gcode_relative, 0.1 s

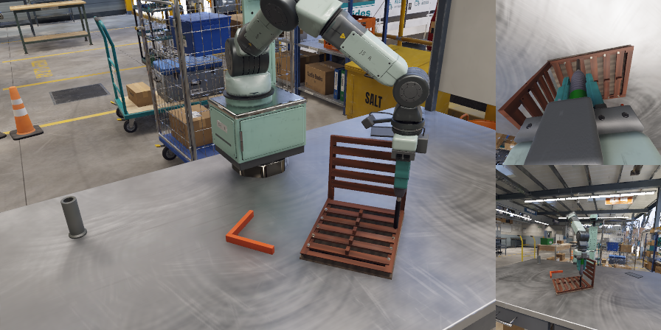R 543 85 162, 1 1 -100, 62 -78 0, 30. Camera 1164 -625 656, -80 40 -44, 47 88 -6

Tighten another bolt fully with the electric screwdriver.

G91 G1 X0.0 Y0.0 Z-1.4 A0.0 B0.0 C0.0 S0.0
